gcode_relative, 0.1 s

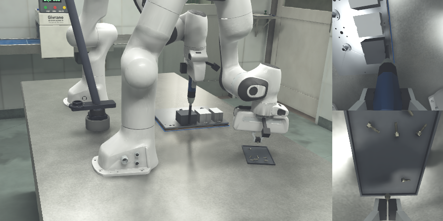R 519 -395 42, -4 4 -100, -92 39 5, 2. L 364 -133 202, 2 6 -100, -20 -98 -6, 30. Camera -304 -1487 591, 36 88 -32, 93 -37 3

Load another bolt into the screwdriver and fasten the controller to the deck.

T1 G91 G1 X-3.8 Y9.5 Z3.6 A1.6 B2.9 C-5.8 S0.0
T2 G91 G1 X0.0 Y0.1 Z0.0 A0.0 B0.0 C0.0 S0.0
